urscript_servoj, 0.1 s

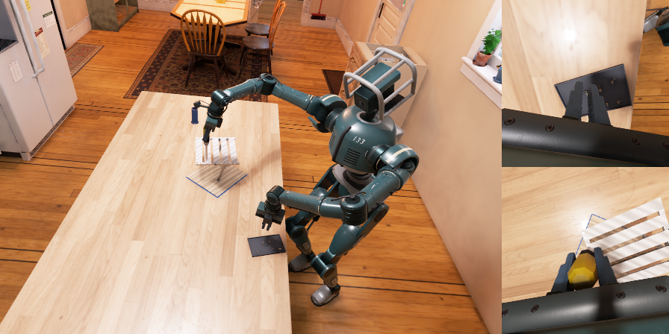R joints 109 49 -104 72 -92 84 -126, 595 -382 294, 25 -14 -96, -52 -86 -1, 28. L joints 89 19 -110 84 -88 64 108, 490 43 75, 3 -9 -100, -68 73 -9, 10. Torso joints 385. Base. Camera 1070 781 1180, -41 -65 -64, -88 47 9
servoj([1.9030, 0.8494, -1.8164, 1.2645, -1.6006, 1.4644, -2.1974]) # right
rq_move(191) # right
servoj([1.5513, 0.3232, -1.9242, 1.4663, -1.5318, 1.1127, 1.8774]) # left
rq_move(232) # left
set_torso([0.385])
set_base([0.000, 0.000, 0.0000])

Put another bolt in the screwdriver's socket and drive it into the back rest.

servoj([1.8942, 0.8525, -1.8219, 1.2778, -1.6127, 1.4519, -2.1853]) # right
rq_move(221) # right
servoj([1.5502, 0.3225, -1.9676, 1.4654, -1.5380, 1.1171, 2.1950]) # left
set_torso([0.387])
set_base([0.000, 0.000, -0.0005])
